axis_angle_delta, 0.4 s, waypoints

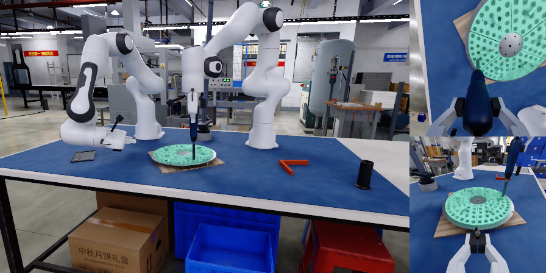R 493 -209 103, -46 87 -17, 88 47 0, 2. L 483 67 214, 0 1 -100, -97 -25 0, 36. Camera 1406 326 380, -95 -21 -24, -22 97 1

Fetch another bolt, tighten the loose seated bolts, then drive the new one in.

right position: 0.0 0.0 0.0; gripper: 0.0
left position: 0.0 0.0 -0.4; rotation: 0.01 -1.00 0.02 0.1; gripper: 2.7
